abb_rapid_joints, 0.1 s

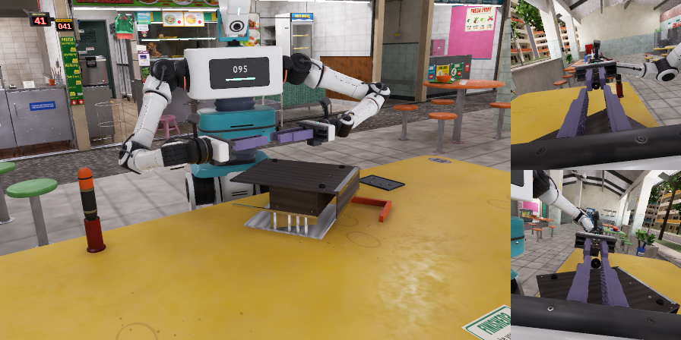R joints 32 25 -27 86 -56 85 -74, 414 -13 247, -30 95 0, 95 30 0, 17. L joints 33 68 -62 125 -2 20 -120, 396 45 245, 31 -95 0, -95 -31 0, 27. Torso joints 350. Base. Camera 1507 -321 500, -93 25 -29, 27 96 -4
T_ROB_R: MoveAbsJ [32.3,24.7,-26.5,86.2,-56.4,85.0,-74.5], vmax, fine, tool0;
T_ROB_R: g_MoveTo 16.8;
T_ROB_L: MoveAbsJ [33.4,67.5,-62.3,124.7,-2.1,19.9,-120.2], vmax, fine, tool0;
T_ROB_L: g_MoveTo 27.3;
Set_torso [350.3];
Set_base [0.0,0.0,0.0];

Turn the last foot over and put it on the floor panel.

T_ROB_R: g_MoveTo 12.0;
T_ROB_L: MoveAbsJ [33.9,66.9,-62.8,124.7,-2.5,19.2,-119.9], vmax, fine, tool0;
